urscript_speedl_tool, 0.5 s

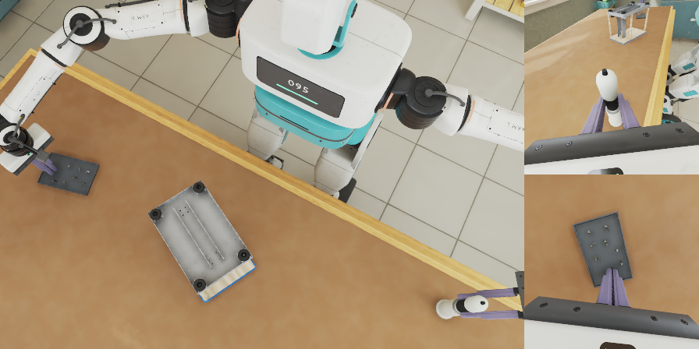R -590 1205 451, 0 100 0, -62 0 -79, 2. L 473 1094 73, -79 62 -1, -1 0 100, 29. Base. Camera 1220, 0 94 34, 100 0 0

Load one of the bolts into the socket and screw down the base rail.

speedl(in_tool([0.007, -0.002, -0.037, 0.00, 0.09, -0.02]), a=5) # right
rq_move(255) # right
speedl(in_tool([0.030, 0.000, -0.021, 0.00, 0.00, 0.00]), a=5) # left
rq_move(255) # left
set_base([0.000, 0.000, 0.000])
